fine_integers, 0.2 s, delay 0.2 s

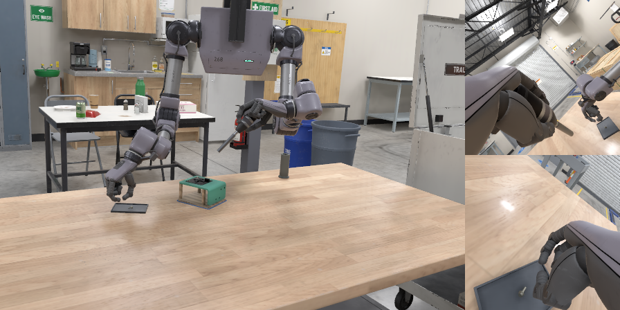R 478 -383 32, 7 7 -100, 59 -81 -1, 2, tips 15 34 109, 22 59 110, 5 43 74, -11 40 66, -27 38 59. L 480 13 308, 13 -70 -71, 3 71 -70, 25, tips 15 -28 124, 22 -68 125, 5 -68 125, -12 -43 56, -28 -40 51. Base. Camera 1976 -146 560, -97 8 -23, 7 100 6
47801,-38306,3248,-29467,-9538,-1361,185,1524,3409,10856,2192,5859,10958,500,4329,7427,-1129,4004,6639,-2712,3795,5940,48002,1337,30844,-366,27841,-11379,2473,1484,-2836,12396,2233,-6770,12509,500,-6849,12536,-1177,-4277,5554,-2767,-3982,5092,0,0,0

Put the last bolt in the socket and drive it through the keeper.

47633,-37750,3175,-27905,-13205,-1243,181,1531,3411,10856,2164,5875,10966,500,4356,7474,-1137,4003,6650,-2719,3804,5949,48017,1354,30919,-360,27839,-11371,969,1804,-5829,11197,2134,-5280,12019,400,-5325,11914,-1159,-4221,5608,-2728,-3915,5139,0,0,0
